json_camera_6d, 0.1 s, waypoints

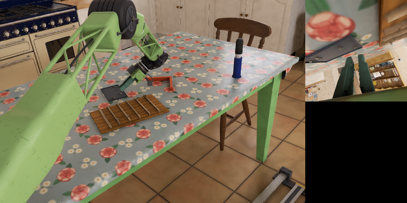R -158 -55 1307, -72 69 9, 24 37 -90, 12. Base. Camera 633, -7 -86 -50
{"arm": {"position": [-0.158, -0.055, 1.307], "rotation": [0.649, 0.625, 0.433, 0.241, 0.371, -0.897], "gripper": 0.012}, "base": [0.000, 0.000, 0.000]}

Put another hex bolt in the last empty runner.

{"arm": {"position": [-0.164, -0.051, 1.307], "rotation": [0.657, 0.619, 0.430, 0.236, 0.372, -0.898], "gripper": 0.012}, "base": [0.000, 0.000, 0.000]}
